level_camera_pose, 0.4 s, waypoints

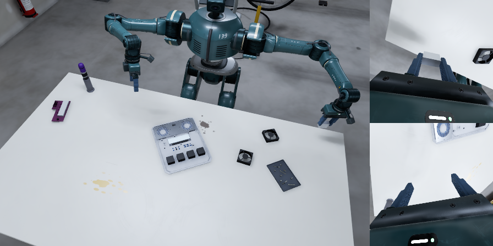R -248 868 933, -7 97 -23, 33 -19 -92, 94. L 708 1013 804, -6 100 5, -100 -6 -1, 42. Base. Camera 1136, 0 78 62, 100 0 0
R438717483493597477533481408094 L677753451494600505400494499042 B500500500

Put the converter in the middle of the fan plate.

L640740453480597517409475534028
